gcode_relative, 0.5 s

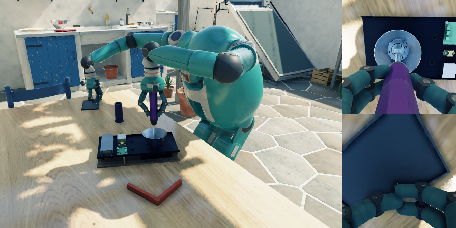R 482 -475 15, -9 14 -99, -78 -62 -1, 0, tips 0 -5 128, 12 4 130, -12 4 130. L 437 154 173, 0 2 -100, 92 -40 -1, 22, tips 0 20 145, 12 -19 145, -12 -19 145. Base. Camera 892 1031 590, -48 -78 -39, -86 52 1

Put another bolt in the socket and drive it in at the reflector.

T1 G91 G1 X0.0 Y0.0 Z0.0 A0.0 B0.0 C0.0 S0.5
T2 G91 G1 X0.1 Y0.3 Z-1.0 A0.0 B0.0 C0.0 S7.0
